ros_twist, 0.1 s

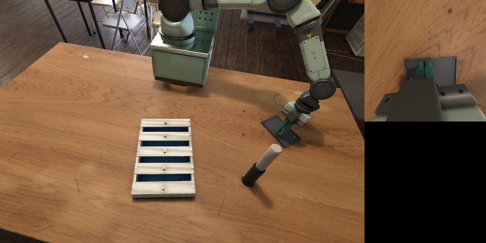R 246 484 32, 22 -21 -95, -69 -72 0, 6. Camera 777 154 651, -61 -11 -79, -22 97 4

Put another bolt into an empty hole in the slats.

twist: {linear: {x: 0.007, y: -0.004, z: -0.022}, angular: {x: 0.01, y: 0.05, z: 0.23}}
gripper: {position: 0.000}
